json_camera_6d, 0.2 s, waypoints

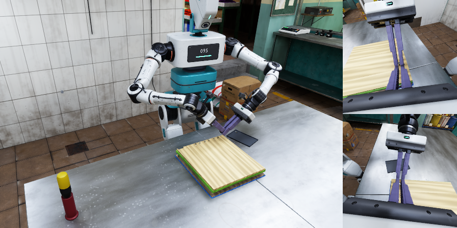R 255 75 1302, 64 50 58, 39 44 -81, 6. L 271 93 1319, -71 71 5, -39 -44 81, 8. Base. Camera 1555, 2 -88 -47
{"right": {"position": [0.255, 0.075, 1.302], "rotation": [0.664, -0.742, -0.090, 0.387, 0.445, -0.807], "gripper": 0.006}, "left": {"position": [0.271, 0.093, 1.319], "rotation": [-0.592, -0.554, -0.585, -0.387, -0.441, 0.810], "gripper": 0.008}, "base": [0.000, 0.000, 0.000]}

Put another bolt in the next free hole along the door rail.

{"right": {"position": [0.254, 0.062, 1.294], "rotation": [0.667, -0.739, -0.095, 0.379, 0.446, -0.810], "gripper": 0.005}, "left": {"position": [0.282, 0.083, 1.317], "rotation": [-0.593, -0.554, -0.585, -0.387, -0.440, 0.810], "gripper": 0.009}, "base": [0.000, 0.000, 0.000]}
